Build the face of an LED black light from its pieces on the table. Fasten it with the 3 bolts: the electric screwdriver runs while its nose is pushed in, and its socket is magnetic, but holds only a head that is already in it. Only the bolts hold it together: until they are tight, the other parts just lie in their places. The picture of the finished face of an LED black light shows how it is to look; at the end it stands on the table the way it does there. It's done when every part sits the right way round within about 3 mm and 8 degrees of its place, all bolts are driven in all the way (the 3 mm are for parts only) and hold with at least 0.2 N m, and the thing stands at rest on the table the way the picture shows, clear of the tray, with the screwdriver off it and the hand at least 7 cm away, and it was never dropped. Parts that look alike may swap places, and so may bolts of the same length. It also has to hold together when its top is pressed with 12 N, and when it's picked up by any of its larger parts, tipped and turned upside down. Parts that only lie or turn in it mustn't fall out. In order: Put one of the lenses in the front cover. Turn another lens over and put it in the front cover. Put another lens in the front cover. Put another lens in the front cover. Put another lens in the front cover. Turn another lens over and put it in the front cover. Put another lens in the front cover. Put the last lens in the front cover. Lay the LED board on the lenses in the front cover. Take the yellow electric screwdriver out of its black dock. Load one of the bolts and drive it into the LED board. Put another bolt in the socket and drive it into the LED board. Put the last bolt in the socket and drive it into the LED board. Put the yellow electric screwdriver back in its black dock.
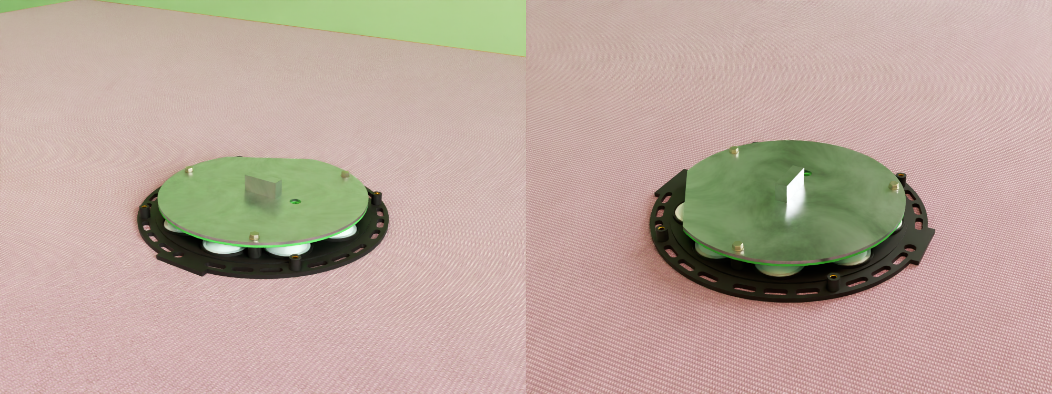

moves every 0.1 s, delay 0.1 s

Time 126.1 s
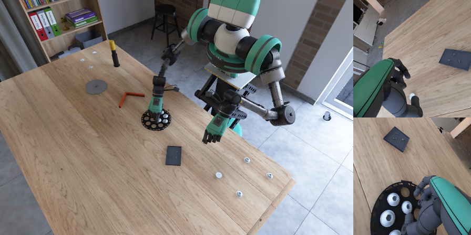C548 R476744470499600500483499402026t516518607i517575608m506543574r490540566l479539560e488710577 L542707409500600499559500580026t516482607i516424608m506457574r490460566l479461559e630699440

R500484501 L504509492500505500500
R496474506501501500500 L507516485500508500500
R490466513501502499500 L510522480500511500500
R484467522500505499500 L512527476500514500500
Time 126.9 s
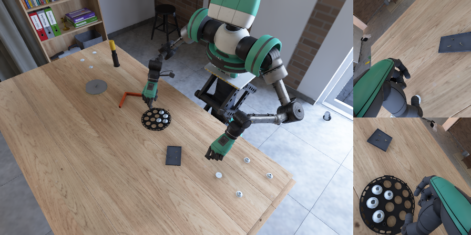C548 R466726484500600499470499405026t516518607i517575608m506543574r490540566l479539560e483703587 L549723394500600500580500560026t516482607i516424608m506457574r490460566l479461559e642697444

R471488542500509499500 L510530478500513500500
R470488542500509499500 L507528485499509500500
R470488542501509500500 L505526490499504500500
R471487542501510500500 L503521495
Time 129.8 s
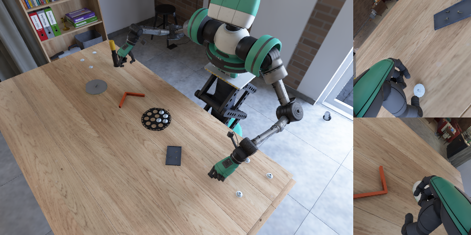C548 R423707546500600500424500435026t516518607i517575608m506543574r490540566l479539560e492690620 L555744382501600500590500544026t516482607i516424608m506457574r490460566l479461559e641699445

L502509504
L502509502500500501500
L501508501
L500507500
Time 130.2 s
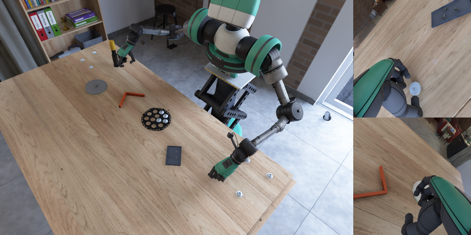C548 R423707546500600500424500435026t516518607i517575608m506543574r490540566l479539560e492690620 L555748384500600500590500544026t516482607i516424608m506457574r490460566l479461559e642700447

L500505500
hold
hold
hold
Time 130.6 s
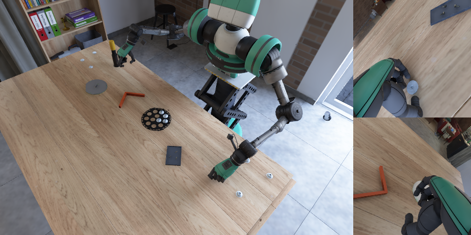C548 R423707546500600500424500435026t516518607i517575608m506543574r490540566l479539560e492690620 L555749384500600500590500544026t516482607i516424608m506457574r490460566l479461559e642700447

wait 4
Lt500497500i500504500
Lt500497499i500503499m500500499r500500499
Lt501495499i501504499m500500497r500500497l501500497
Li500503499
Lm500500497r500500497
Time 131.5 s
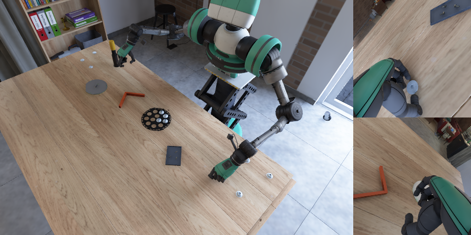C548 R423707546500600500424500435026t516518607i517575608m506543574r490540566l479539560e492690620 L555749384500600500590500544019t517477606i517429607m506457572r490460563l479461557e642700447

Lt500498500m500500497r500500497l500500497
Lt500498500i500502500m500500497r500500497
Lt500498500i500503500m500500497r500500497
Lt500498500m500500497r500499498l500499499
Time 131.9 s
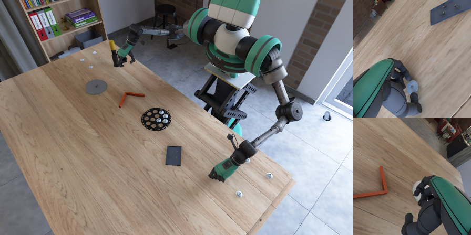C548 R423707546500600500424500435026t516518607i517575608m506543574r490540566l479539560e492690620 L555749384500600500590500544015t517475606i517431607m506457568r490460560l479461554e642700447

Lt500497499i500503499m500500497l500499499
Lt500497499m500499498l500499499
Li500503499m500499498r499499499l500499499
Ll500499499
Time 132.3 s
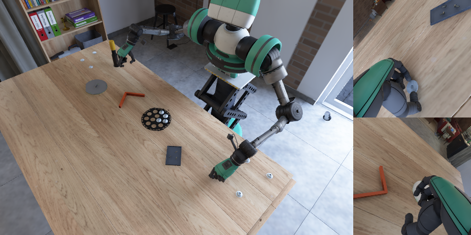C548 R423707546500600500424500435026t516518607i517575608m506543574r490540566l479539560e492690620 L555749384500600500590500544014t517473606i517433607m506456565r490459559l479460553e642700447

Lt500497499r500499499
Lr500499499
hold
Lt501497499i501504499
hold
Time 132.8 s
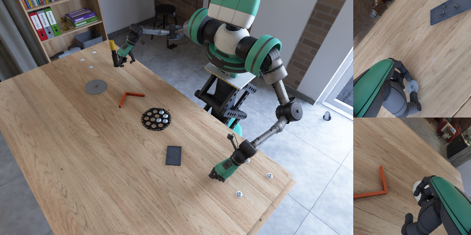C548 R423707546500600500424500435026t516518607i517575608m506543574r490540566l479539560e492690620 L555749384500600500590500544014t517473606i517433607m506456565r490458558l478459553e642700447

hold
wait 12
Lt500496499
hold
hold
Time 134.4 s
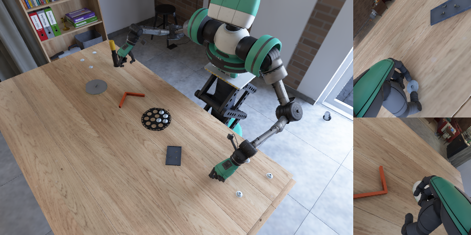C548 R423707546500600500424500435026t516518607i517575608m506543574r490540566l479539560e492690620 L555749383500600500590500544014t518473606i518433607m506456565r490458558l478459553e642700447

hold
hold
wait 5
R503500496500501498500 L500496500
R507501491499502495500 L500490500
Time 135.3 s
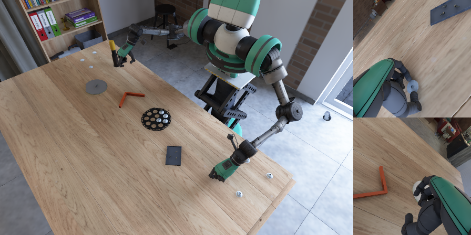C548 R423707545502600500423501436026t516518607i517575608m506543574r490540566l479539560e492690620 L555749384500600500590500544014t517473606i518433607m506456565r490458558l478459553e642700447

R511502484497504491500 L499482501
R515503478496505488500 L498475503
R518503474496506485500 L494475509503501503500
R521503472495506484500 L488479516507501507500
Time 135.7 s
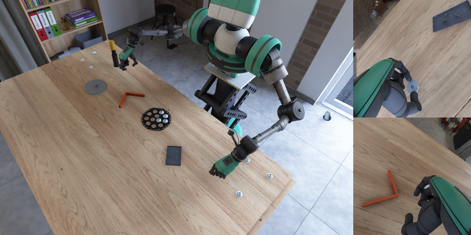C548 R429708537515599495421509440026t516518607i517575608m506543574r490540566l479539560e489688618 L555741385499600500590501544014t517473606i518433607m506456565r490458558l478459553e643698446

R522504472495507483500 L483485522510501510500
R522505472495507483500 L480490526512502512500
R521506472495507483500 L478492529513502513500
R522507471495507483500 L478494530513501513500
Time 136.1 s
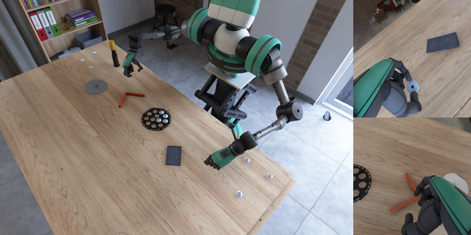C548 R439710525539591486419526447026t516518607i517575608m506543574r490540566l479539560e484688613 L546734395484598515590508543014t517473606i518433607m506456565r490458558l478459553e642700447

R522507471495507483500 L476493532513501513500
R521506472494507484500 L475491534512502514500
R521505473494507484500 L474491536512502513500
R522505473495507483500 L473491536512501512500
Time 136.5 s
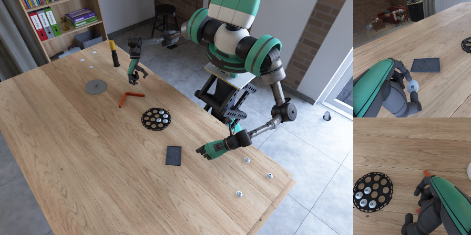C548 R450712512558577475423543453026t516518607i517575608m506543574r490540566l479539560e482693605 L535731410465588533588519543014t517473606i518433607m506456565r490458558l478459553e639706452

R523506472495506483500 L473491533512501512500
R523507471495507484500 L476493530512502513500
R523507472495507484500 L479494527512502513500
R523507472495507483500 L480495526512501513500
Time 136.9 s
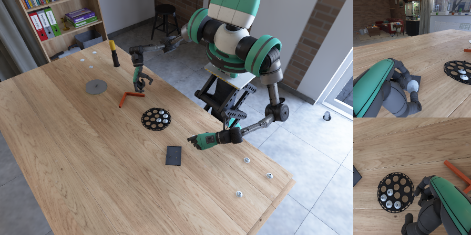C548 R462714498574556462432560457026t516518607i517575608m506543574r490540566l479539560e485702596 L522727426450571550584528546014t517473606i518433607m506456565r490458558l478459553e633714460

R523506472495507483500 L480494527512501513500
R523505472495507483500 L479495528513501513500
R524506473495507483500 L479495529513502513500
R524507472495507484500 L479496529512502513500
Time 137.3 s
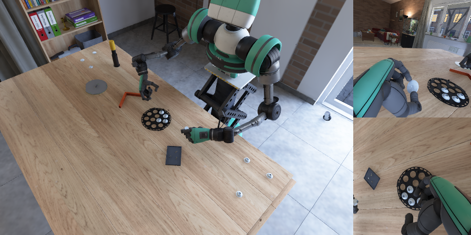C548 R472716485581533451446573459026t516518607i517575608m506543574r490540566l479539560e490709589 L512723438439549562579535550014t517473606i518433607m506456565r490458558l478459553e626720470

R524508472495507484500 L479496528511501513500
R524508471495507483500 L480496525510501511500
R524508470495507483500 L485496519508501508500
R524508470495507484500 L489497513505500505500
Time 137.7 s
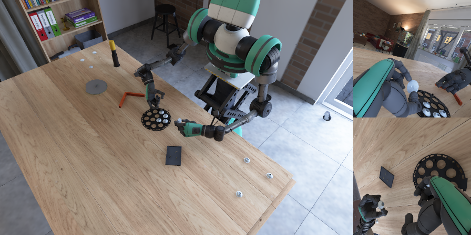C548 R482718474581511443459581458026t516518607i517575608m506543574r490540566l479539560e496714584 L504721448434531569574540553014t517473606i518433607m506456565r490458558l478459553e620724477

R524507470495508484500 L494499507503500503500e497501503
R525507471495508483500
R523506473496507484500
R522505477496506486500
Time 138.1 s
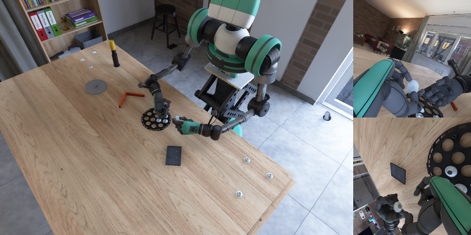C548 R493721460573485434478587456026t516518607i517575608m506543574r490540566l479539560e508721575 L502721451433526570573541555014t517473606i518433607m506456565r490458558l478459553e618724479

R517504482497505490500
R511502488498503493500
R506501494
R503501498500501499500
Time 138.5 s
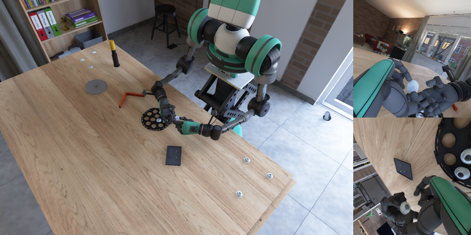C548 R498722454568475431486587454026t516518607i517575608m506543574r490540566l479539560e513723572 L502721451433526570573541555014t517473606i518433607m506456565r490458558l478459553e618724479

hold
R500499500
hold
hold
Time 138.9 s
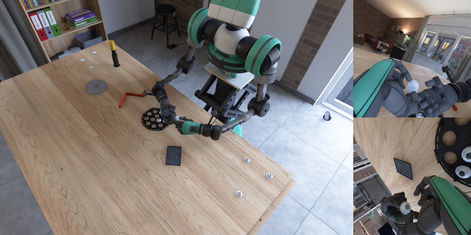C548 R499722454567475430485588454026t516518607i517575608m506543574r490540566l479539560e514723572 L502721451433526570573541555014t517473606i518433607m506456565r490458558l478459553e618724479

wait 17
R502499498499499499500
R506497494498499498500e495498499
R508495492497499498500t500501500e493498500
R507495493
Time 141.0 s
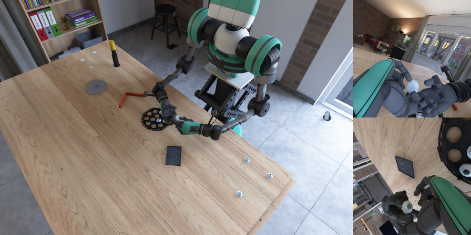C548 R501720451567471432488587451026t516519607i517575608m506543574r490540566l479539560e512723572 L502721451433526570573541555014t517473606i518433607m506456565r490458558l478459553e618724479

R506496494499500499500i500499499
R506497494t500503500i500496499m500500499r500500499l500500499
R504498496t500506499i501494498m500500497r500500497l500500497
Rt500507498i501493498l501500497
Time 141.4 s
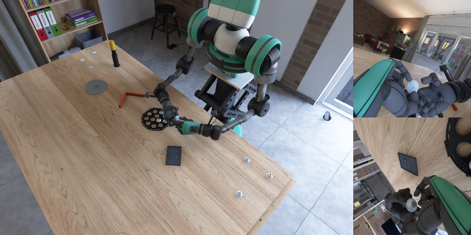C548 R503719449567470432489586451023t517520606i517573607m506543573r490540566l478539559e513723570 L502721451433526570573541555014t517473606i518433607m506456565r490458558l478459553e618724479

R500499500t500499500i500502501m500500502r500500501l501500501
Rm500500503l500500502
hold
Rl500500501
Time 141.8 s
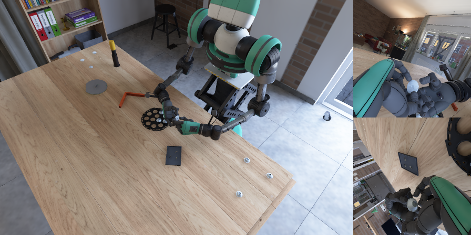C548 R503719449567470432489586451022t517522606i517573608m506543574r490540566l479539559e513723570 L502721451433526570573541555014t517473606i518433607m506456565r490458558l478459553e618724479

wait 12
Rt500501500i500499500
R501500499t500503500i500497499m500500498r500500499l500500499
Rt500503499i500496499m500500497r500500497l500500497
Rt500504499i500496499m500500497l501500497
Rm500500497r500500497
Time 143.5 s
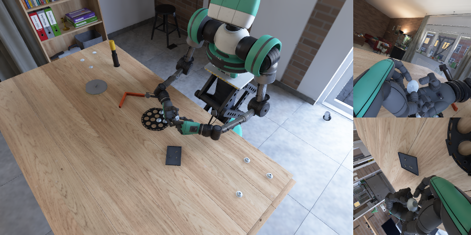C548 R503719449567470432489586451018t517524606i517570607m506544572r490540564l479539557e513723570 L502721451433526570573541555014t517473606i518433607m506456565r490458558l478459553e618724479

Rt500503500i500498500m500500497r500500497l501501498
Rm500500497l500500498
Rt500502500i500498500m500500497r500500497l500500498
Rt501502500i501497500m500500497r500501498l500500498
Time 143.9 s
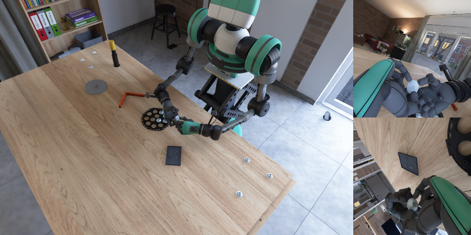C548 R503719449567470432489586451014t516527606i517568607m506544568r490540561l479540555e513723570 L502721451433526570573541555014t517473606i518433607m506456565r490458558l478459553e618724479

Rt501503499m500500497r500501498l500501498
Rm500501498
Rt500504499i500496499r500501498l500501499
Rm500501499
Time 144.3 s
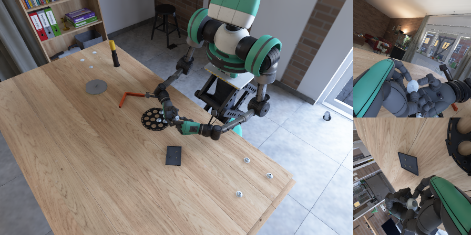C548 R503719449567470432489586451014t517527606i518567608m506544565r490541558l478541553e513723570 L502721451433526570573541555014t517473606i518433607m506456565r490458558l478459553e618724479

Rr500501499
Rr500501499
Rt501504499
hold
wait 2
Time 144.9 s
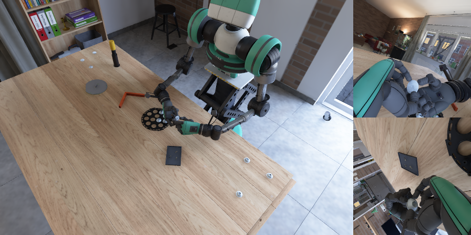C548 R503719449567470432489586451015t517527606i517567608m506545564r490542557l478541552e513723570 L502721451433526570573541555014t518473606i518433607m506456565r490458558l478459553e618724479

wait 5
Rt500504499
hold
Lt500497499i500502499
Lt500499500i500501500
Lt500501500i500499500
Lt500502500i500498500
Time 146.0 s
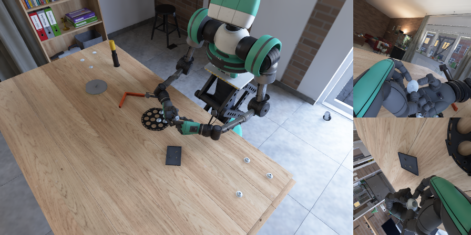C548 R503719449567470432489586451015t517527606i517567608m506545564r490542557l478541552e513723570 L502721451433526570573541555014t517473606i518433607m506456565r490458558l478459553e618724479

Lt500503500i500497500
Lt500504500i500496500m500500501r500500501l500500501
Lt499505500i499496500m500501505r500502503l500501504
Li499497500m500500506r500503504
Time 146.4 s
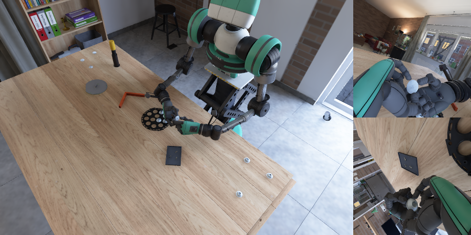C548 R503719449567470432489586451015t517527607i517567608m506545564r490542557l478541552e513723570 L502721451433526570573541555020t517478606i517429607m506456566r490459559l478459554e618724479

Lm500500506r500503504l500500503
Lm500500505r500500502l500500502
R499500501 L501499499r500500502
R494502506 L506498494r500500502l500500501
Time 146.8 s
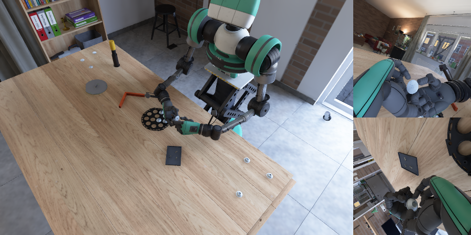C548 R503719449567470432489586451015t517527607i517567608m506545564r490542557l478541552e513723570 L502721451433526570573541555023t517480606i517427607m506456573r490461563l478460557e618724479

R490505510500499501500 L511497489m500500501r500500502l500500501
R489505510501498503500 L515497486498500498500
R490504508502498506500 L518498484495500496500t500501500i500499500r500499502l501501502
R490503507503497510500 L525501481491500493500
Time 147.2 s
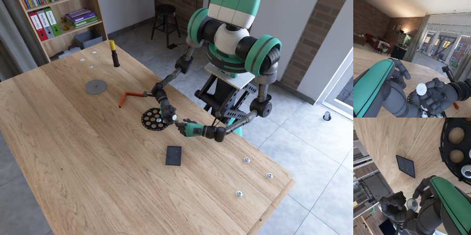C548 R499721453569473433487586451015t517527607i517567608m506545564r490542557l478541552e511723572 L507720446434529569574541554023t517480606i517427607m506456574r490461565l478460558e621724477

R490502506504495514500 L533504477489501490500i500499500
R490503506506494516500 L537505473487501488500
R490503506506494516500i501496498 L538505473486501487500t500501500i500499500
R489502506506494517500 L540506474486501487500
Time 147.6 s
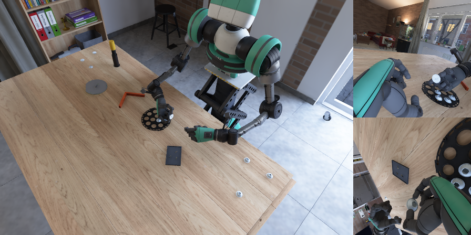C548 R495723455578493437472585456015t517527607i517567608m506545564r490542557l478541552e504720573 L521722435440550562580537547024t517480606i517426607m506456574r490460566l479461560e631719470

R489502506506494517500 L540505476486501488500
R489502506506494517500 L540505477486501488500
R489502505506494517500 L540505478486501487500
R489503505506494517500 L541506480486500487500
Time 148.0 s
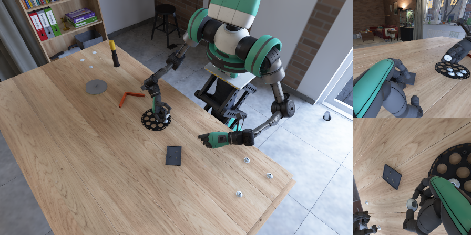C548 R490726458581521446453578460015t517527607i518567607m506545564r490542557l478541552e494715572 L542726423454575548588529538025t517481606i517425607m506456574r490460566l479461560e647709464

R490503505506494517500 L541507482486501488500
R490503506506494517500 L542507482486501487500
R490504506506494517500 L543507482487501487500
R491504505506494517500 L543507483487501487500
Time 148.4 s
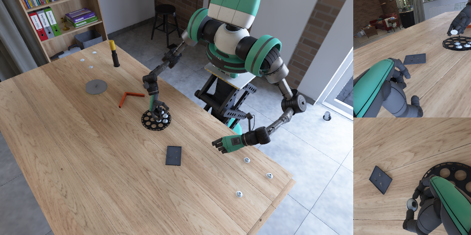C548 R486728461578543455439569461015t517527607i518567607m506545564r490542557l478541552e490712572 L559729416468589533592520533025t517481606i517425607m506456574r490460566l479461560e654703464

R491503505506494517500 L542508485486501487500
R491503505506494517500 L543508486486500487500
R491502505506494517500 L544508487486500488500
R491503505506494517500 L539509488487501488500
